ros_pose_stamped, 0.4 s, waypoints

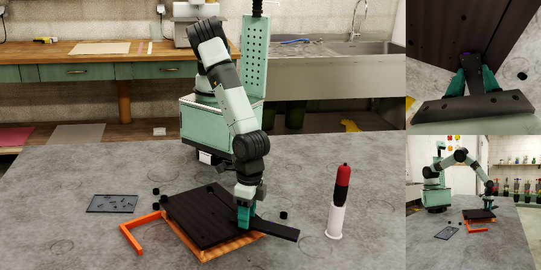R 373 371 66, 0 0 -100, -97 -23 0, 40. Camera 1141 840 712, -71 -58 -40, -63 78 0
pose: {position: {x: 0.3727, y: 0.3713, z: 0.0658}, orientation: {x: 0.785, y: -0.620, z: 0.003, w: 0.000}}
gripper: {position: 0.0403}

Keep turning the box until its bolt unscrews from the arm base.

pose: {position: {x: 0.3693, y: 0.3750, z: 0.0657}, orientation: {x: 0.892, y: -0.452, z: 0.000, w: 0.002}}
gripper: {position: 0.0311}
